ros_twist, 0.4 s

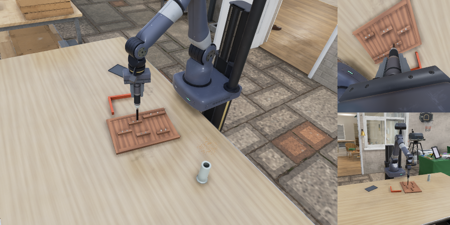R 462 60 962, 0 1 -100, 94 -34 0, 30. Base. Camera 844 817 1641, -44 -59 -68, -84 54 8

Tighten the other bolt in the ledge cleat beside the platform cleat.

twist: {linear: {x: -0.010, y: -0.020, z: -0.011}, angular: {x: 0.00, y: 0.00, z: 0.00}}
gripper: {position: 0.001}
cmd_vel: {linear: {x: 0.000, y: 0.000}, angular: {z: 0.000}}
